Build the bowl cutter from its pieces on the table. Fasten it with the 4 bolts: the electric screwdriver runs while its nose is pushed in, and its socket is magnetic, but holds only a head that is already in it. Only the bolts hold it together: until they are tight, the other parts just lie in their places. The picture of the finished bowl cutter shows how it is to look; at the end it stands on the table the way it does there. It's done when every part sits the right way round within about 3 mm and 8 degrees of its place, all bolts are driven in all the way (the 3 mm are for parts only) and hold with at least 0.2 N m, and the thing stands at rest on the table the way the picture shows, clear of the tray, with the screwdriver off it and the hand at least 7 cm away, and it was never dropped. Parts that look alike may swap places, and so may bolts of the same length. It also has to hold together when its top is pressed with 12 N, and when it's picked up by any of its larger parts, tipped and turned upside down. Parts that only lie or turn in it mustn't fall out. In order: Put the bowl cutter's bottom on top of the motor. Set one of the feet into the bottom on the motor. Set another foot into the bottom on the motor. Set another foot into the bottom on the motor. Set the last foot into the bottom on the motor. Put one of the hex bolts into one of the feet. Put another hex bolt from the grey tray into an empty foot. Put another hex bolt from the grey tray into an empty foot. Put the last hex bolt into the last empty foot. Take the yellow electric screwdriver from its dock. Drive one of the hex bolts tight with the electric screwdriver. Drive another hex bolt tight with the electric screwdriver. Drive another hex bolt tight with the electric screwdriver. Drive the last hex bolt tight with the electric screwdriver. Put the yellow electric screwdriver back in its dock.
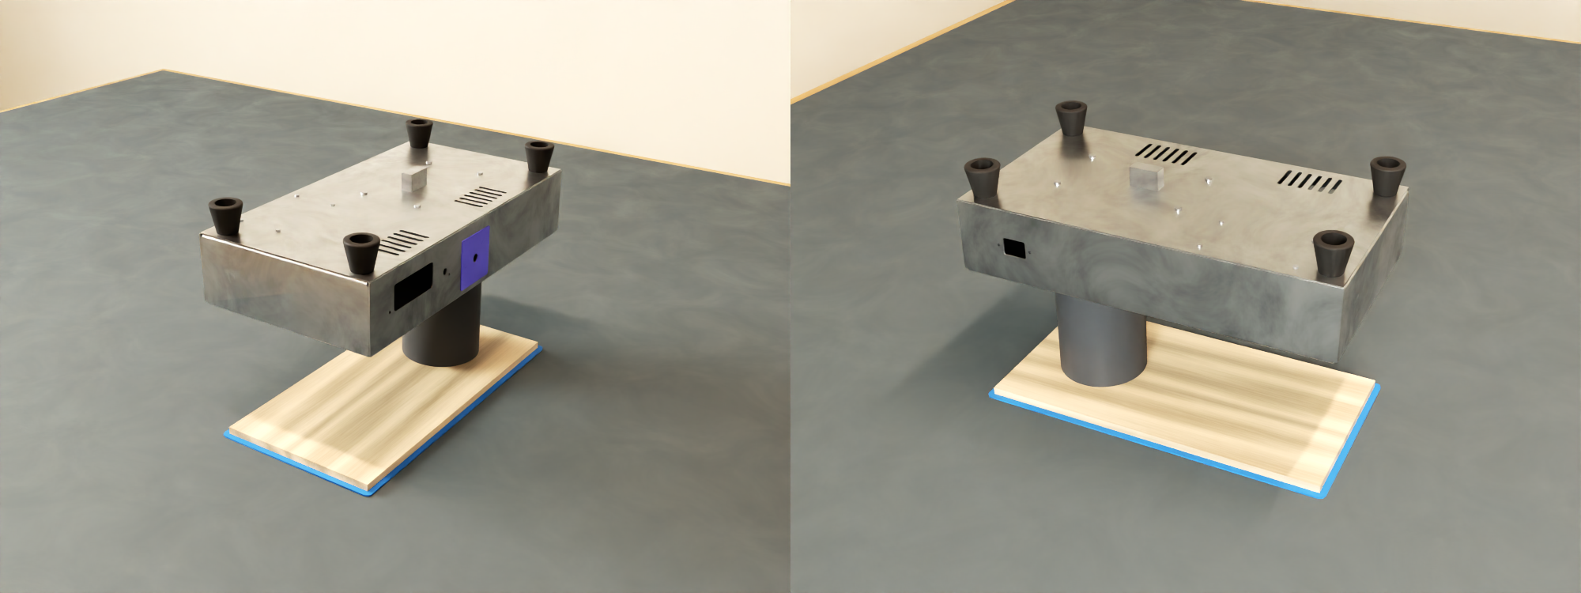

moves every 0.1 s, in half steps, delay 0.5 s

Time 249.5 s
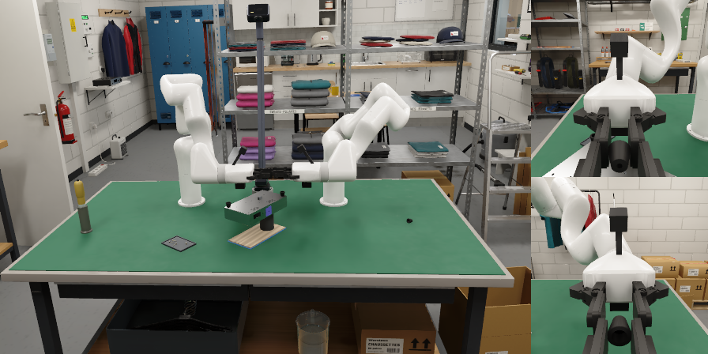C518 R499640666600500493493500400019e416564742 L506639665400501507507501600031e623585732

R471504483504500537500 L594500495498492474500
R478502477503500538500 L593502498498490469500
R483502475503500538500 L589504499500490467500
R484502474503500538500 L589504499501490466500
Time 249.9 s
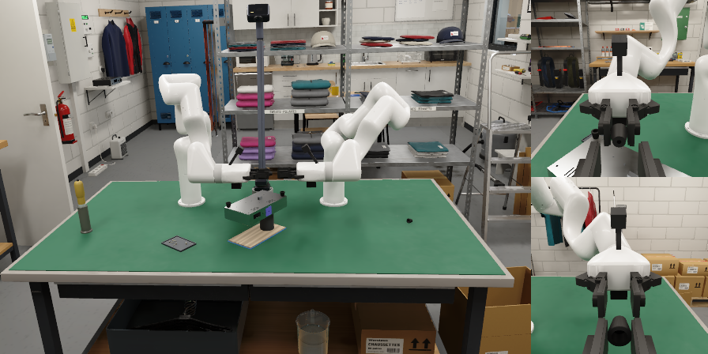C518 R494640666600503492492499400019e413564744 L512639665400502506506501600031e624584737

R484504471503500541500 L589502502503490465500
R488504470501500540500 L589502502503490465500
R491504470503500538500 L589502502503492465500
R491508470504500537500 L590502504503490465500
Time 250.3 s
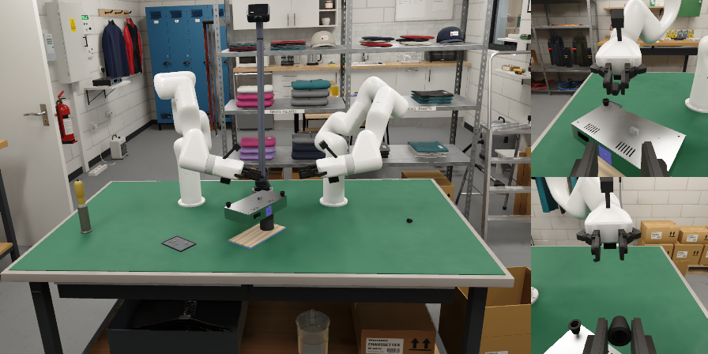C518 R487641662596528493492500400019e407562750 L532640664402518500500501600036e618579755

R490508468503500538500 L590504506504490463500
R488510470503500538500 L587504509506490465500
R493512471503500538500 L592504511506490465500
R493516474503500538500 L593504512506488465500
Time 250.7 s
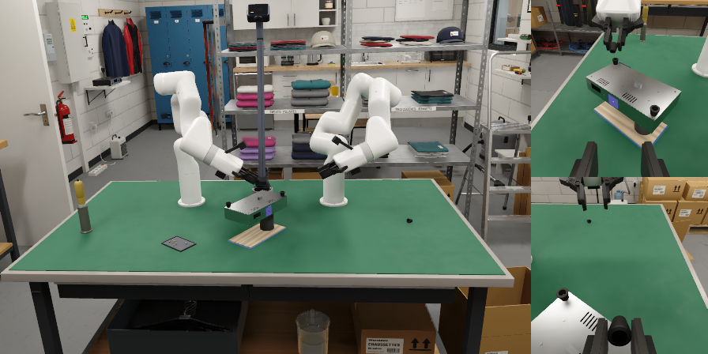C518 R484641656584554493493499400019e407562751 L551640665410542492492500600036e609576769

R493516474503500538500 L586506513507490466500
R494518476503500538500 L589508513508490465500
R495524480504500540500 L589510516510490466500
R495526483504500537500 L586512516510490466500
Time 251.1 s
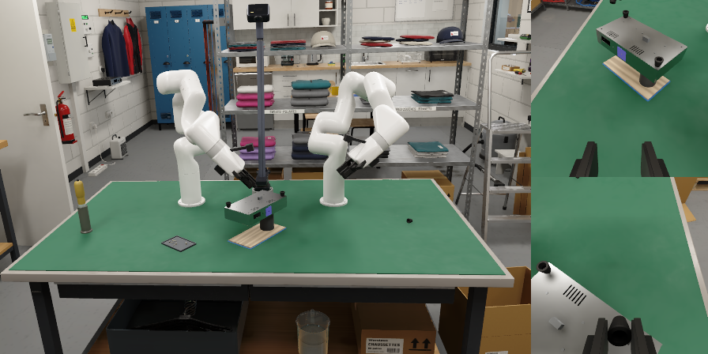C518 R482643649565576495493500400019e411563748 L571642667424564487484500599036e601575777

R496526484504500537500 L587516518511488465500
R496530487503500538500e546520473 L586522519511488465500
R498532491503500535500 L581530520511490468500
R497532497502500526500 L578536520513490467500
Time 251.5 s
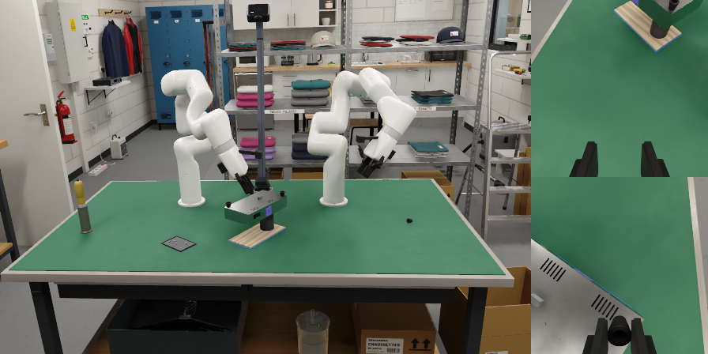C518 R480647643541591497493500400019e417565741 L591643670445582485475500597036e593573779

R496530498501500516500 L576542520513488467500
R500522500 L569552518513488467500
R501520501 L560562518515488467500
R500512500500500500500 L547570516515490467500
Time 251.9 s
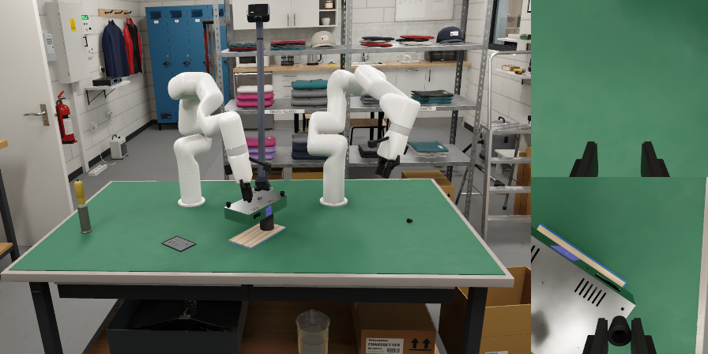C518 R479652640517598499493500400019e426569735 L607646673464593488468500595036e588571778

R500508500 L542576513514490468500
L531584510514490471500
L521588508512492475500
R501500501 L513582505509494481500
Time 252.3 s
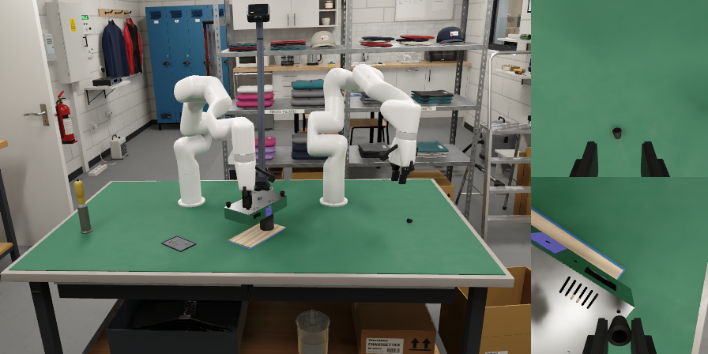C518 R479658639501600500493500400019e431572732 L624654678488599495459500591036e583568773

L507566502
L500548500502500496500
L500534500500500497500
L499518499
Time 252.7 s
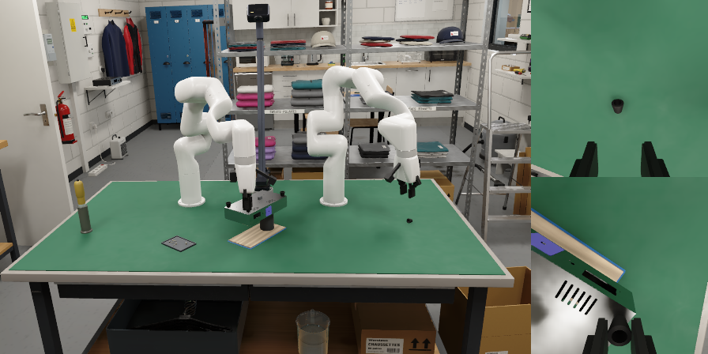C518 R479661639500600500493500400019e432572731 L636672682513599509451499587036e580563759

hold
hold
hold
hold
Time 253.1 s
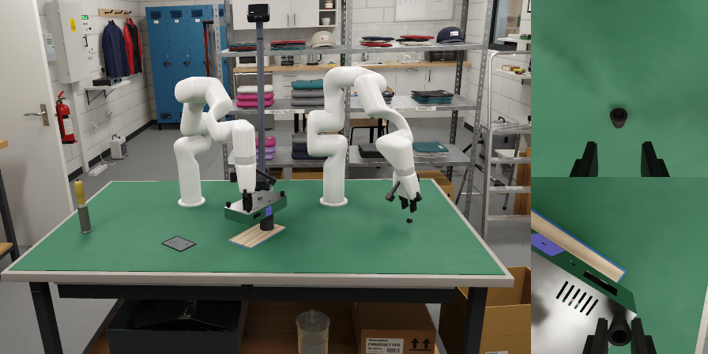C518 R479661639500600500493500400019e432572732 L638687683521597515448499585036e580562743

hold
hold
hold
hold
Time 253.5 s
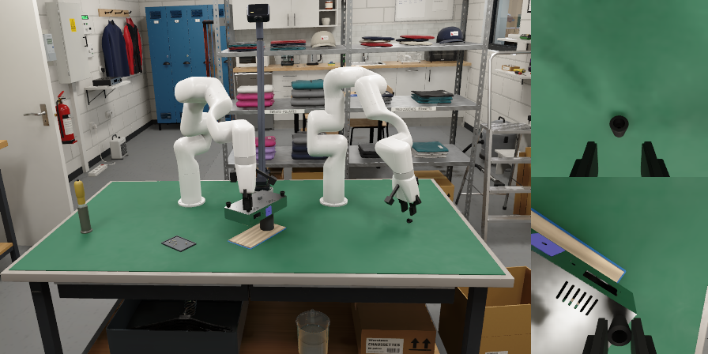C518 R479661639500600500493500400019e432572732 L638689683522597514448499585036e580563741

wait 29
L500506500
L500514500
L500524500
L500532500499502499500
L500534500
L501526501
L500518500
L500512500
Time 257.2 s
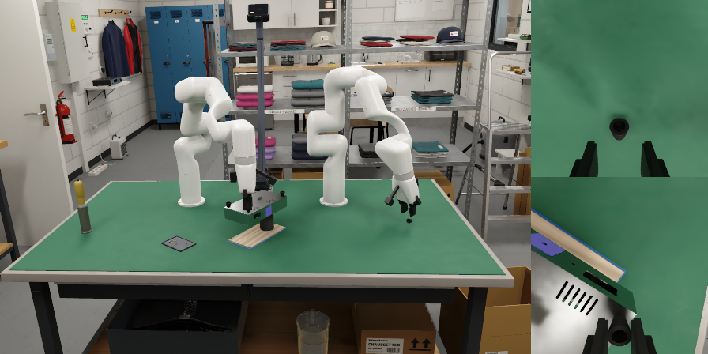C518 R479661639500600500493500400019e432572732 L638690683522597514448499585036e580563739

L500508500
L500506500
hold
hold
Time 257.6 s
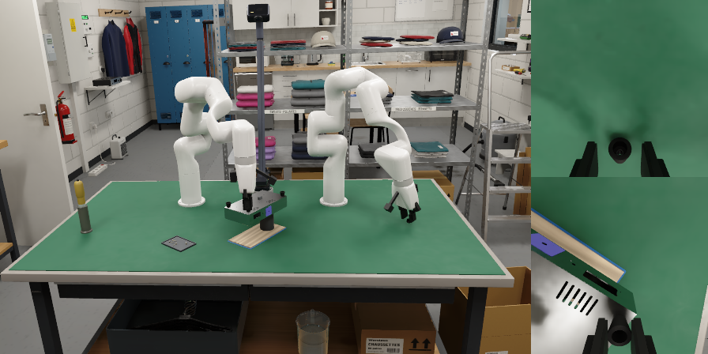C518 R479661639500600500493500400019e432572732 L638697683523596514449500586036e580564731

hold
L500500500500500500476
hold
hold
